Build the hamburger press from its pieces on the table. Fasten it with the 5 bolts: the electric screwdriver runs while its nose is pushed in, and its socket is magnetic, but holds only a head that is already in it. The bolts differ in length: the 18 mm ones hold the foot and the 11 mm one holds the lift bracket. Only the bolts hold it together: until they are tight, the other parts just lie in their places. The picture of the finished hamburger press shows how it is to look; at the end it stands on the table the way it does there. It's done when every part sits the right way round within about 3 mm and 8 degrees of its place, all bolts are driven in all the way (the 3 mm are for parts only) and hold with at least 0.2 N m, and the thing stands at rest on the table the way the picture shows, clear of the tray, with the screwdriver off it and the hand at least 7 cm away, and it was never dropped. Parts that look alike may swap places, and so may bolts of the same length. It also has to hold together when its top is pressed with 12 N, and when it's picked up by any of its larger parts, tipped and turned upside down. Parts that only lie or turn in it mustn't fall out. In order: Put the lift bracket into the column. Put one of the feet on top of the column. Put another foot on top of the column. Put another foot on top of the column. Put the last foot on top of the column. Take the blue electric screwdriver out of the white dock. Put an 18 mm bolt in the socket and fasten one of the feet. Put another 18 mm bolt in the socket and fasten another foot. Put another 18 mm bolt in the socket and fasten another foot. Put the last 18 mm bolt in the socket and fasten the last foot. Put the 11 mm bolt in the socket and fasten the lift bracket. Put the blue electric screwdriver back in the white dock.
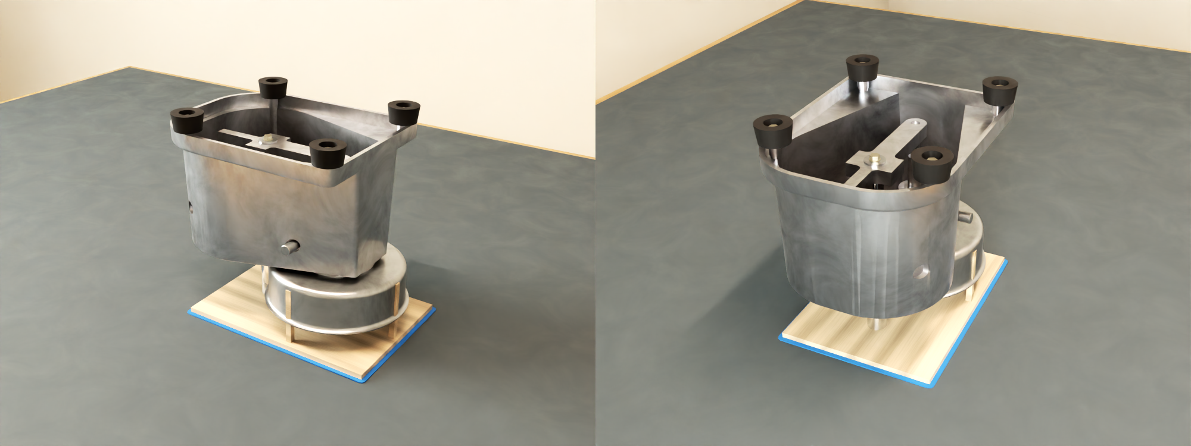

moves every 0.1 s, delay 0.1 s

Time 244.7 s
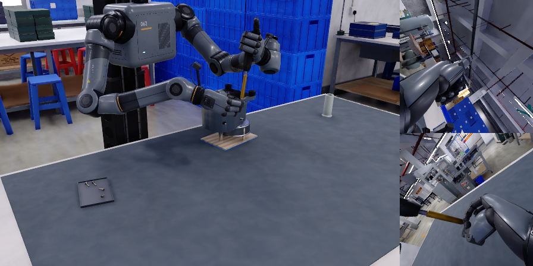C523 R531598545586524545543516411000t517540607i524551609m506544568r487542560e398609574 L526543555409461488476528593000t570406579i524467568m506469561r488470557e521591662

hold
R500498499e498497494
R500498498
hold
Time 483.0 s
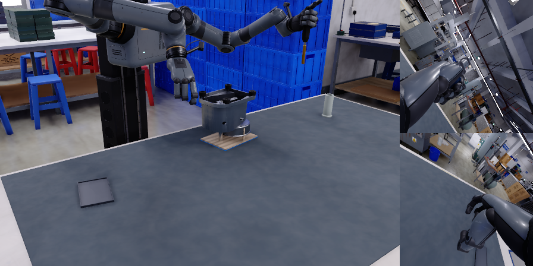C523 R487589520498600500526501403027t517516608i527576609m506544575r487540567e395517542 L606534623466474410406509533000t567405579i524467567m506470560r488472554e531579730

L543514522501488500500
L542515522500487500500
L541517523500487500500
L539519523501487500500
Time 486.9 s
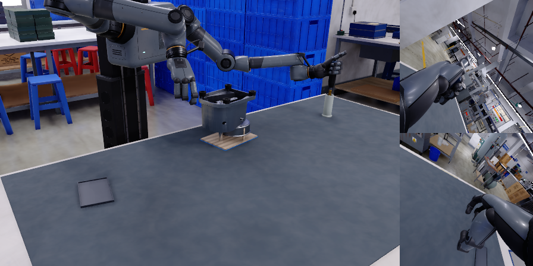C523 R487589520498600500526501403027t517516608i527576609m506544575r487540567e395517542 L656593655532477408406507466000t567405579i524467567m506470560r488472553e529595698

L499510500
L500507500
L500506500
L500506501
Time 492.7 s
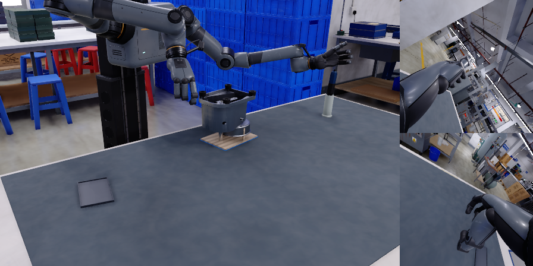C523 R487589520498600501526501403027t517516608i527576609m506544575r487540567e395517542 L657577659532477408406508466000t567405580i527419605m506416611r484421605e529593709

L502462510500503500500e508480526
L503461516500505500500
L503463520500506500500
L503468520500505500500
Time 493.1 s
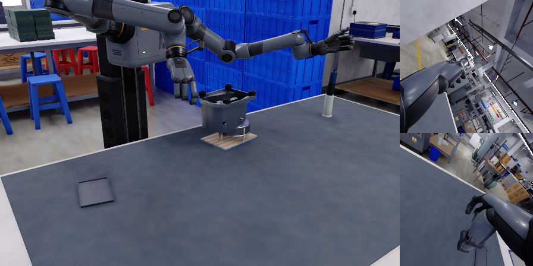C523 R487589520498600500526501403027t517516608i527576609m506544575r487540567e395517542 L658561664526477406404508472000t567405580i527419605m506416611r484421605e533584719

L503475515500503500500
L502484509
hold
hold
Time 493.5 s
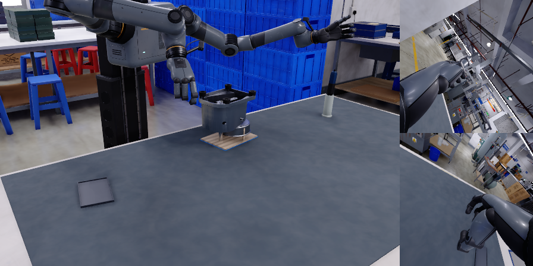C523 R487589521498600500526501403027t517516608i527576609m506544575r487540567e395517542 L659551669522477405403507476000t567405580i527419605m506416611r484421605e534580721

L500500500
hold
hold
hold
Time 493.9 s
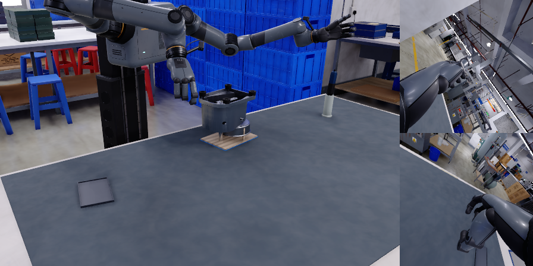C523 R487589520498600500526501403027t517516608i527576609m506544575r487540567e395517542 L659551669522477405403507475000t567405580i527419605m506416611r484421605e534580721

hold
hold
hold
hold
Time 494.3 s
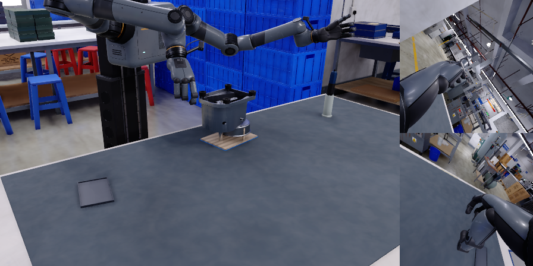C523 R487589520498600500526501403027t517516608i527576609m506544575r487540567e395517542 L659551669522477405403508475000t567405580i527419605m506416611r484421605e534580721

done
